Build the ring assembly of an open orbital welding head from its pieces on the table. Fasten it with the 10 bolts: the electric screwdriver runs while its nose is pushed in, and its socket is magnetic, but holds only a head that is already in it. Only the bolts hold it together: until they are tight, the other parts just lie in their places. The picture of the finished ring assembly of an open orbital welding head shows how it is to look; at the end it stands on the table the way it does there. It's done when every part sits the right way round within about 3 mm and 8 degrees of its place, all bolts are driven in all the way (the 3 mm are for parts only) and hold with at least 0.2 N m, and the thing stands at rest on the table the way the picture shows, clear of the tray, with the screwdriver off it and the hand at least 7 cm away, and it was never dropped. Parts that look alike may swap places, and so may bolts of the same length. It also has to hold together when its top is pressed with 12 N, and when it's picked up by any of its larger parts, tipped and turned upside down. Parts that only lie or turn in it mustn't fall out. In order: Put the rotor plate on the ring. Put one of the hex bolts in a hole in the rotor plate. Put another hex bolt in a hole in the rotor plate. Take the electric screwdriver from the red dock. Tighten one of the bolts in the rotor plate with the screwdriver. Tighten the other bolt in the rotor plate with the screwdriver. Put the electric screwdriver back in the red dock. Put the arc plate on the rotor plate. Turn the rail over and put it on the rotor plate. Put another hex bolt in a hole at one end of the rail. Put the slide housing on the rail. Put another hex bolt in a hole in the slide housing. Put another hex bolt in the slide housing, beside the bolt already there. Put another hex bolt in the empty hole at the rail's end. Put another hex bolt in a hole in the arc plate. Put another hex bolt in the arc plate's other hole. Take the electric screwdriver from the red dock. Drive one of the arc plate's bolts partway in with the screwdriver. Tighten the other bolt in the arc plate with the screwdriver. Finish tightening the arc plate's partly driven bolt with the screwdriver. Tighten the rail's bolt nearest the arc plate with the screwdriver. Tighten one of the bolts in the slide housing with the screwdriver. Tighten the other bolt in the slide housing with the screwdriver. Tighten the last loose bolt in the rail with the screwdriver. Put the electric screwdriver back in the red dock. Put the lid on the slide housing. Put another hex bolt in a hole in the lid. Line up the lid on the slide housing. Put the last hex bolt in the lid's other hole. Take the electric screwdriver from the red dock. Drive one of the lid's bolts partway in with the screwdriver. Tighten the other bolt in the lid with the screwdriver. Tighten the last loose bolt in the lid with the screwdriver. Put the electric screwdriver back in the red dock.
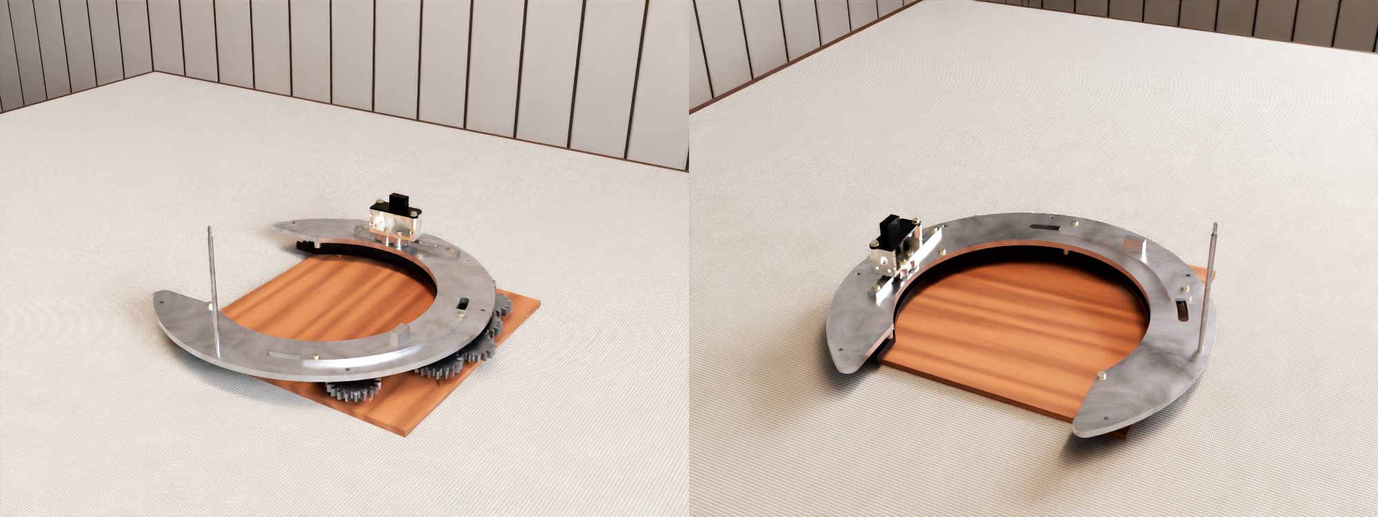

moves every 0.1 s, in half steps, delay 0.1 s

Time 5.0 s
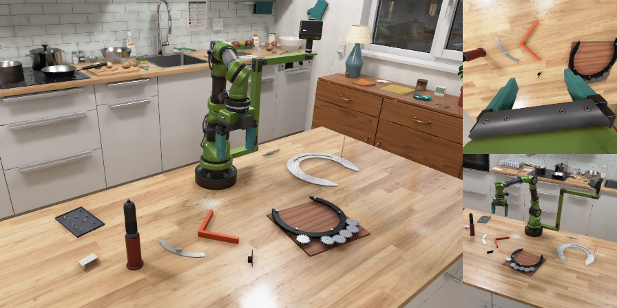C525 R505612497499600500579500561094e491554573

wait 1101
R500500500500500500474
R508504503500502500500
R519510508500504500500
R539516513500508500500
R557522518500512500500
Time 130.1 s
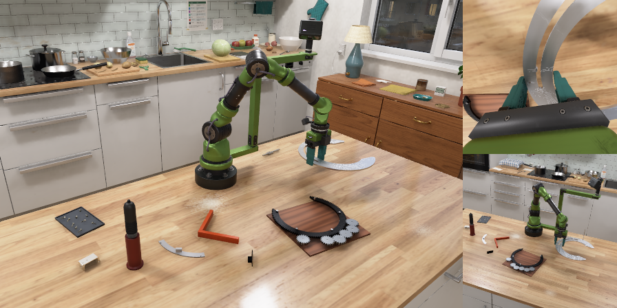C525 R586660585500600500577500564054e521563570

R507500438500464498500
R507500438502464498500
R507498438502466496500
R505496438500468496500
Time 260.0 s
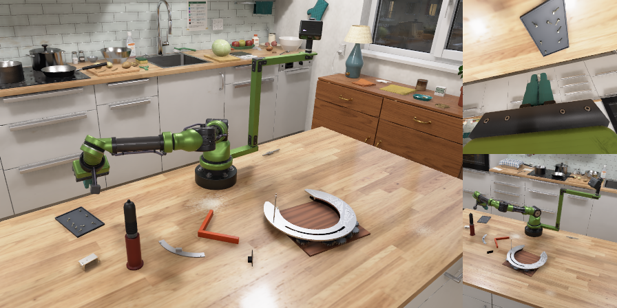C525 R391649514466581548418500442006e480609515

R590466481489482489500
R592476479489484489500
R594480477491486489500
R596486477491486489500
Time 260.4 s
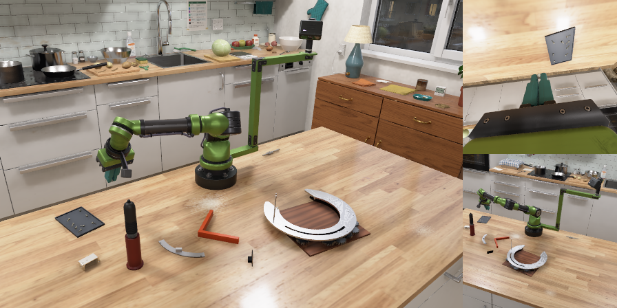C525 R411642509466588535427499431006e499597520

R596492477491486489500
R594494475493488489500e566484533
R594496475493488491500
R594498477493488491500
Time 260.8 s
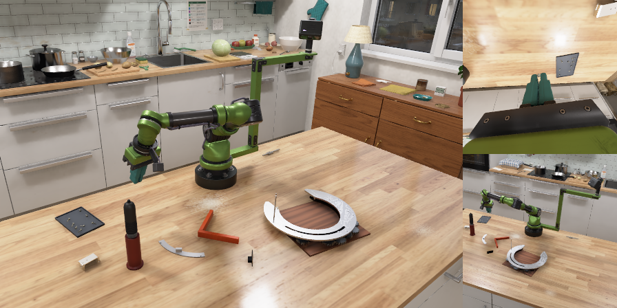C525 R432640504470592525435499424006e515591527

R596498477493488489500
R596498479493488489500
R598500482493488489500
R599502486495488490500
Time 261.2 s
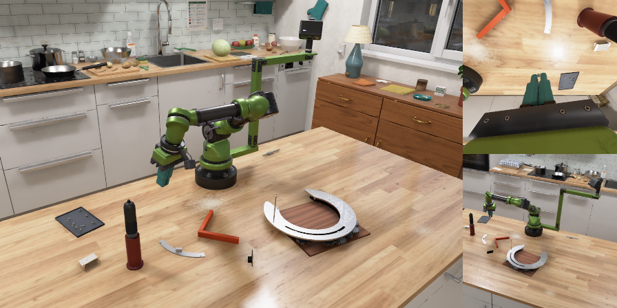C525 R453640499474595516443499418006e527588537

R599500490495488490500e543496545
R599498492493488489500
R599498496495486488500
R598500502495486488500
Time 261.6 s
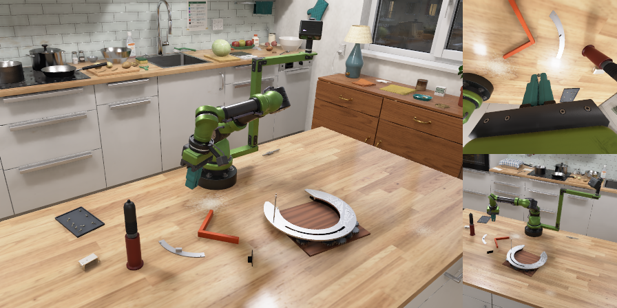C525 R475639497480598509451498413006e537587548

R600500504495486488500
R600500506495486488500e532500553
R600500510495488488500
R599498514495486488500
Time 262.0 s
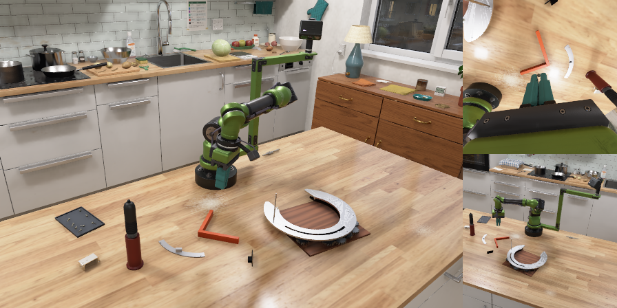C525 R498639498489599503461499408006e545586560

R597496518495486488500
R595498521497488488500
R592500525497486488500
R592502529497486488500
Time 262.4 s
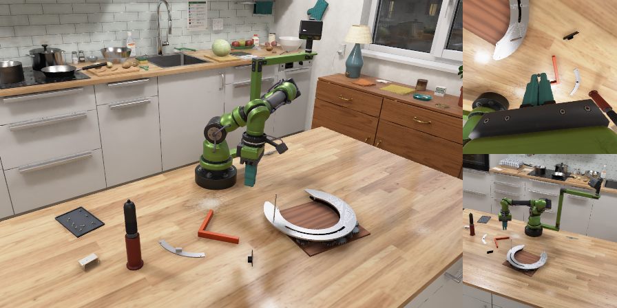C525 R519639501497600499471498404006e549586572

R592502531497486488500e516510553
R594500533497486488500
R594502535497486486500
R592504535499486486500
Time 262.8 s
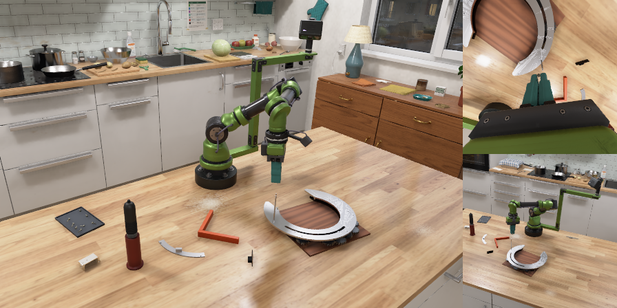C525 R540639508507600496481497402006e553587585

R590504535499486486500
R590508535499486486500e509520537
R590512535499484484500e530558530
R590518533499482484500e545594520
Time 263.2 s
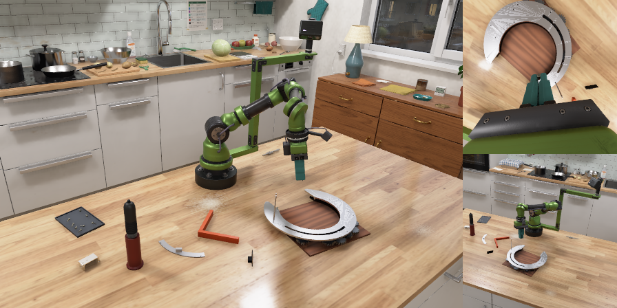C525 R560641516518598496492498400006e555590594

R588526529499482482500e541602509
R584536525500480480500e530590504
R579548522502478478500e520578502
R569562515504476478500
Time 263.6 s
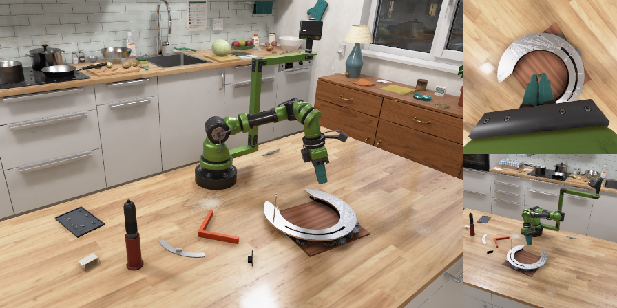C525 R580648522531595499506497400006e563611598

R554572508504476478500
R540572503502480480500e507552489
R532568500503482482500
R524558502503486486500
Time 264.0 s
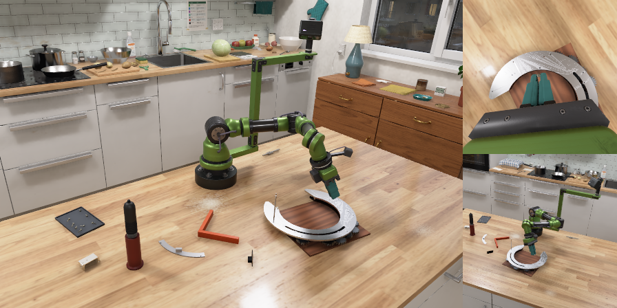C525 R591663524545589508523497403006e565624596

R518546501501492490500
R510534499500496494500
R504526498
R500514500500498500500
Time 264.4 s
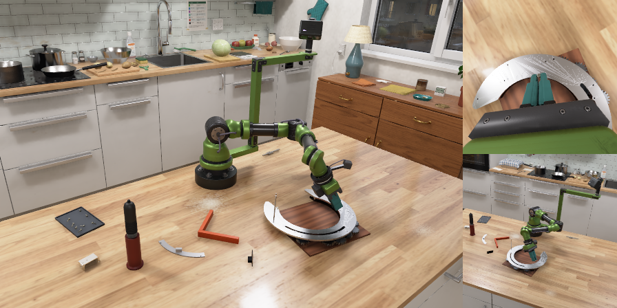C525 R595672524550586512529497404006e566630595

hold
hold
R500500500
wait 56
R502500500e500510500
R506502502
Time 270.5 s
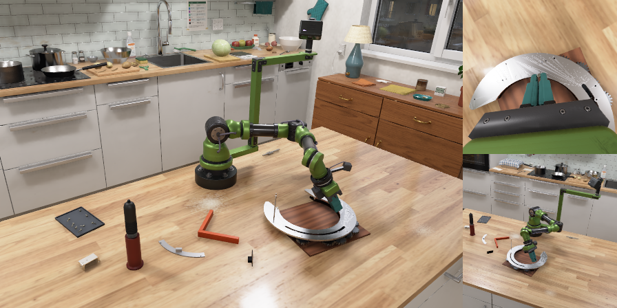C525 R595674524550586512529497404006e566631594

hold
R502502500
hold
R500502500
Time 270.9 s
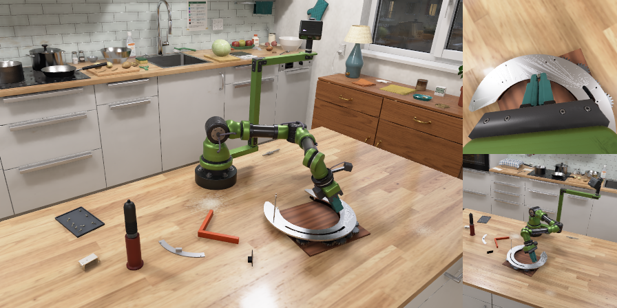C525 R595674524550586513529497404006e566633595

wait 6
R498502500
R498504500
R500504500
R502504500
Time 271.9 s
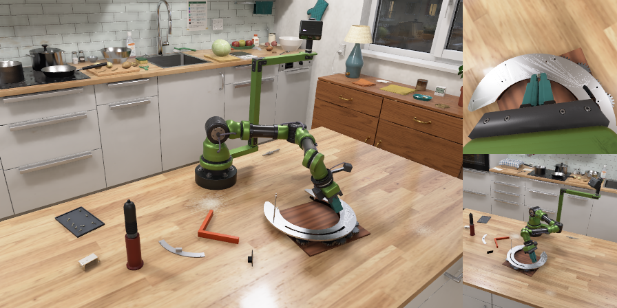C525 R595675524550586512529497404006e566633595

R502502502
hold
R500500502
R498502502
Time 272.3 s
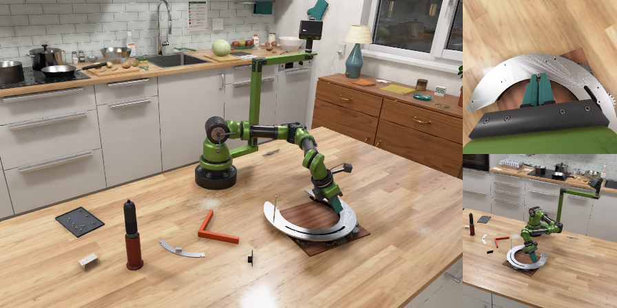C525 R595675525550586512529497404006e566634595

hold
hold
R500500498
hold
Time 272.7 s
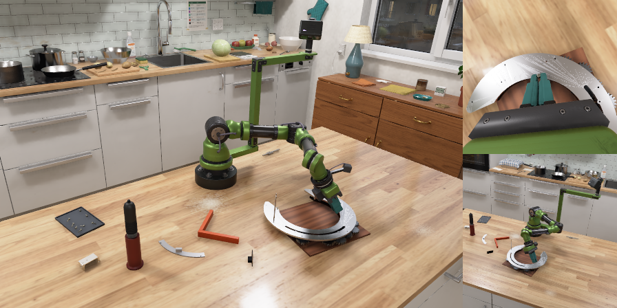C525 R595675525550586512529497404006e566634595

R502500500
hold
R500502500
hold
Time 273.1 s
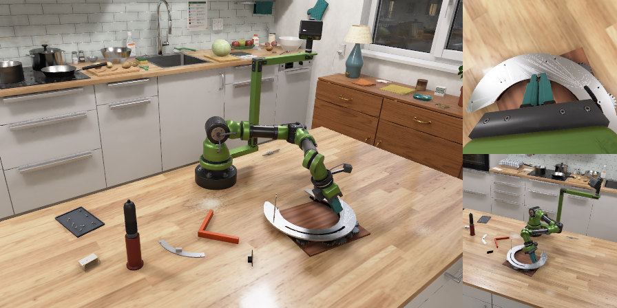C525 R595675525550586512529497404006e566634595

hold
hold
hold
hold
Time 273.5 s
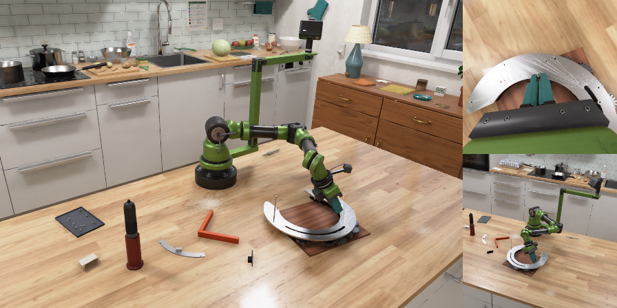C525 R595676525550586512529497404006e566634595

hold
hold
hold
hold
hold
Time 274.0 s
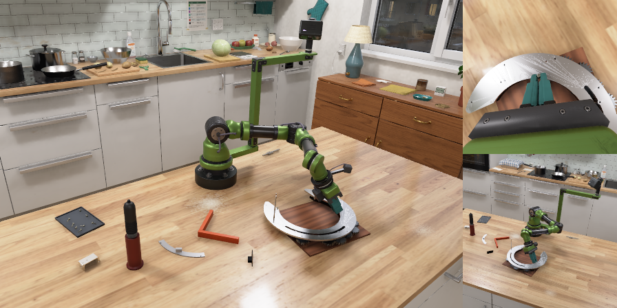C525 R595676525550586512529497404006e566634595

hold
hold
hold
hold
hold
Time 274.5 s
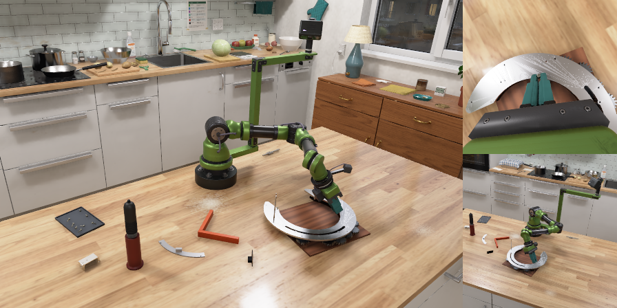C525 R595676525550586512529497404006e566634595

hold
hold
hold
hold
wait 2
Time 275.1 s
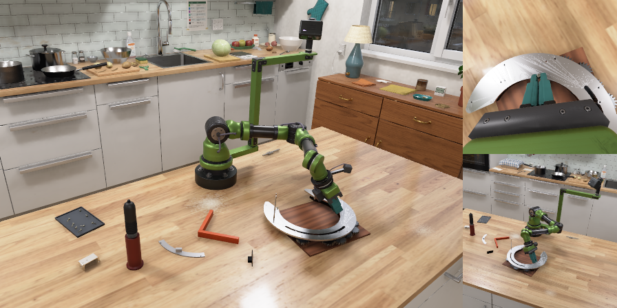C525 R595676525550586512529497404006e566634595

hold
hold
hold
hold
R500502500
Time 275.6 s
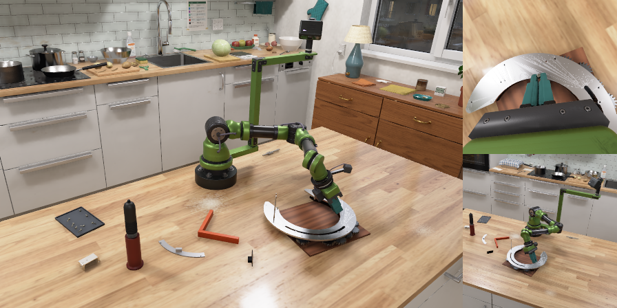C525 R595676525550586512529497404006e566634595

hold
R500502498
hold
hold
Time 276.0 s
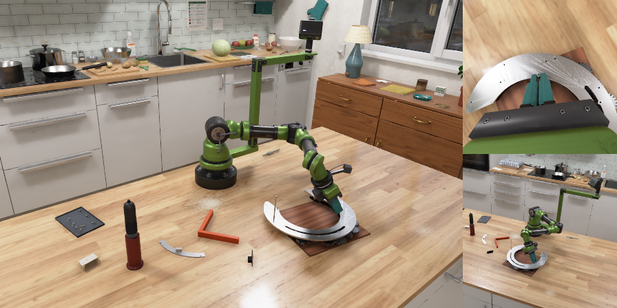C525 R595676525550586513530497405006e566634595

hold
hold
hold
hold
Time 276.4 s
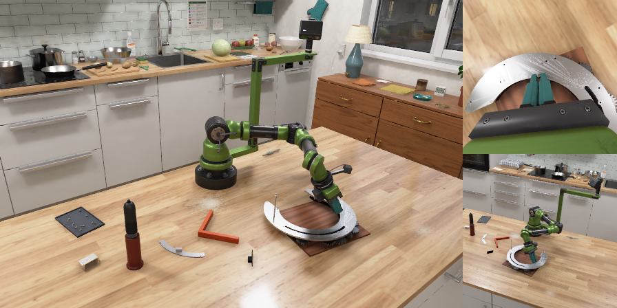C525 R595676525550586513530497405006e566634595

hold
R500500500500500500514
R500500500500500500504
hold
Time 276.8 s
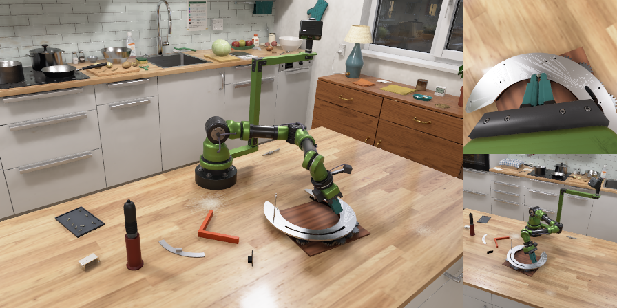C525 R595676525550586513530497405006e566634595

hold
hold
hold
hold
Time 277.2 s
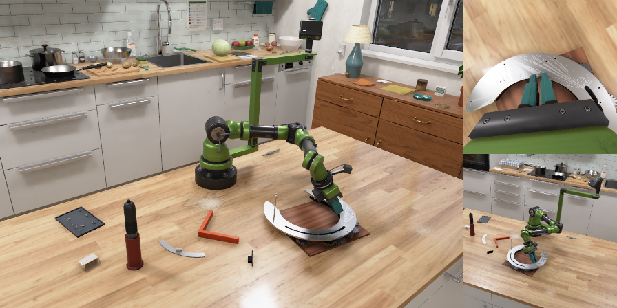C525 R595676525550586513530497405010e566634595

hold
hold
hold
hold
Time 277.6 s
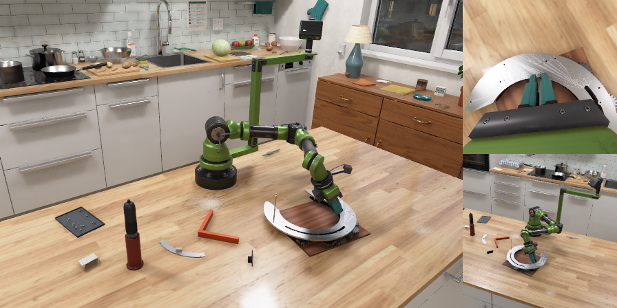C525 R595676524550586513530497405010e566634595

hold
hold
hold
hold
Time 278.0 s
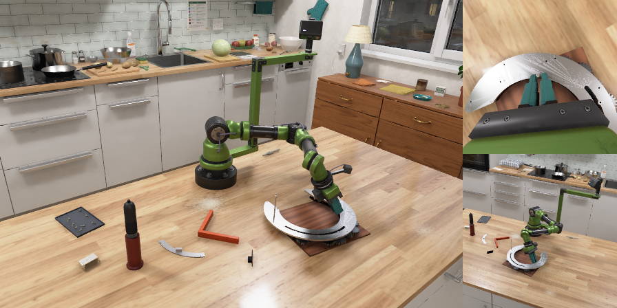C525 R595676524550586513530497405010e566634595

hold
hold
hold
hold
